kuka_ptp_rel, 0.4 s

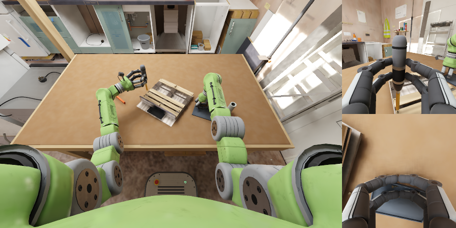R joints 3 13 66 10 34 -106 123, 601 -226 760, 2 0 -100, -4 -100 0, 0, tips 18 -8 130, 18 6 130, -18 7 130, -18 -7 130. L joints 20 13 35 47 113 -83 28, 706 176 953, 64 -77 1, -77 -64 -1, 22, tips 18 19 145, 18 -19 146, -18 -19 146, -18 19 146. Torso joints 628. Base. Head 0 58. Camera 104 1 1460, 53 0 -85, 0 -100 0

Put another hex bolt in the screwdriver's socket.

R: PTP_REL {A1 -0.01, A2 -0.39, A3 0.47, A4 0.86, A5 0.63, A6 -1.29, A7 0.64}
L: PTP_REL {A1 0.01, A2 -0.24, A3 0.52, A4 0.37, A5 -0.21, A6 -0.03, A7 0.69}
L: GRIP(6.7)
L: SET_thumb({thumb_x 0.9, thumb_y 0.1, thumb_z 0.1})
L: SET_ring({ring_x -1.0, ring_y -0.1, ring_z 0.8})
SET_torso({t1 -3.9})
